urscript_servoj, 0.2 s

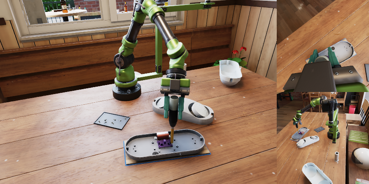R joints -43 23 -33 104 -34 36 54, 506 43 176, 53 -30 -79, -50 -87 0, 35. Camera 967 -203 556, -84 24 -49, 30 95 -5
servoj([-0.7461, 0.4018, -0.5825, 1.8084, -0.6010, 0.6316, 0.9358])
rq_move(161)

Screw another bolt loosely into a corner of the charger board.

servoj([-0.7454, 0.4024, -0.5818, 1.8084, -0.5997, 0.6309, 0.9359])
rq_move(255)
